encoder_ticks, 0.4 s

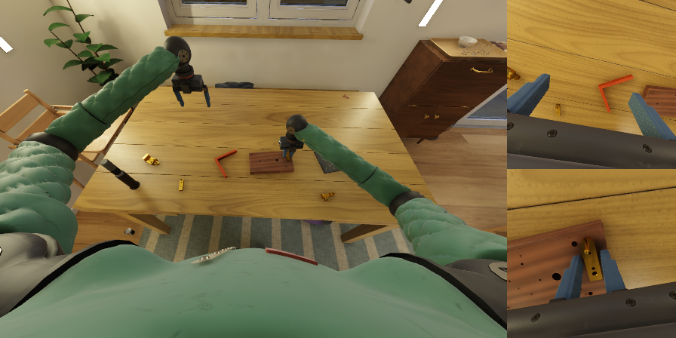R joints 35 35 -52 106 -132 99 46, 688 -154 47, 0 0 -100, 11 -99 0, 26. L joints 57 47 -52 103 70 -105 46, 781 296 278, 0 0 -100, 0 -100 0, 110. Torso joints 778. Camera 134 5 763, 54 2 -84, 4 -100 0
2442,2446,1459,3252,548,3174,2566,26,2691,2584,1451,3222,2845,849,2569,110,778

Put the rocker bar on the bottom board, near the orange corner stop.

2456,2457,1472,3286,572,3207,2581,26,2691,2584,1451,3222,2845,849,2569,110,778
